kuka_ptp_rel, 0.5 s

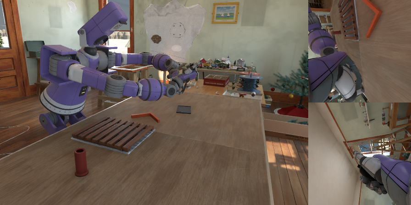R joints 109 -2 -89 54 77 40 127, 639 220 1112, -15 67 72, 95 29 -7, 0, tips 67 95 80, 21 35 77, 5 29 63, -11 27 58. L joints 119 70 -89 102 114 -39 -115, 598 242 919, 83 -9 -56, 28 92 27, 0, tips 18 -40 106, 19 -52 108, 7 -45 63, -10 -43 56. Torso joints 326. Base. Camera 970 -969 1237, -40 87 -29, 90 43 2

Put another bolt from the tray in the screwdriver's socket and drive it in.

R: PTP_REL {A1 -0.08, A2 -0.17, A3 0.09, A4 -0.13, A5 0.06, A6 0.07, A7 0.04}
L: PTP_REL {A1 -0.29, A2 -0.44, A3 0.04, A4 -0.64, A5 -0.76, A6 0.56, A7 0.22}
